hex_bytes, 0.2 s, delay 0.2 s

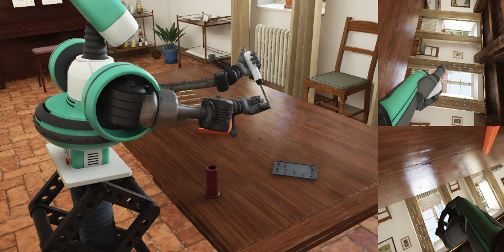R 307 548 1376, 97 -22 -7, 17 49 85, 0, tips 19 41 105, 19 53 107, 7 45 62, -10 43 56, -22 42 51. L 273 349 1481, 80 -59 9, -18 -38 -91, 0, tips 67 -95 79, 21 -37 80, 5 -30 69, -11 -29 66, -27 -36 71. Base. Camera 706, -2 41 91, 100 4 0

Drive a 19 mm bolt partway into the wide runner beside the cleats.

8047E7801800800800FFF7F27F4809800800800800800800800800800800800800800800800800800800FFF800800800800800800800800800800800800800800800800800800
